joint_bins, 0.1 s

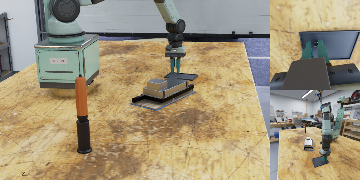R joints -30 66 14 81 -23 35 -29, 431 323 27, 0 0 -100, 100 -9 0, 16. Camera 637 -1728 570, -19 94 -30, 98 19 -2

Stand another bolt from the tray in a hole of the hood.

128 128 128 128 128 128 128 44
